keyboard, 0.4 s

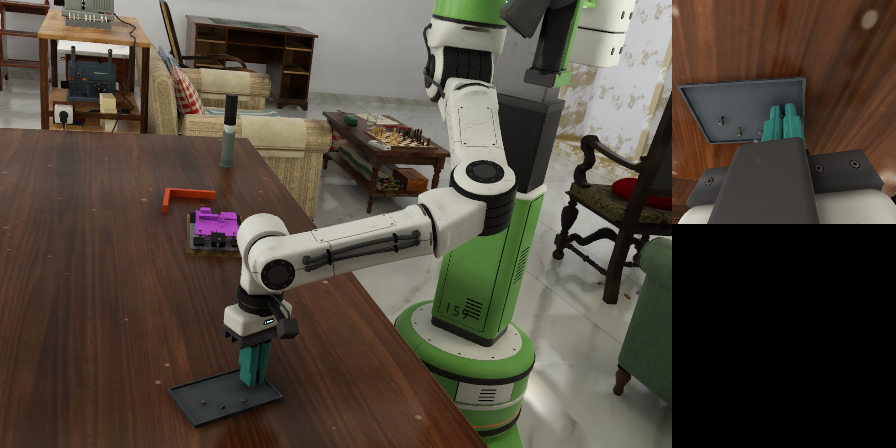R -52 606 875, 0 100 0, 72 0 70, 6. Base. Camera 629, 5 36 93, 99 -13 0

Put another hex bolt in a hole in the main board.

> f6 e1 x6
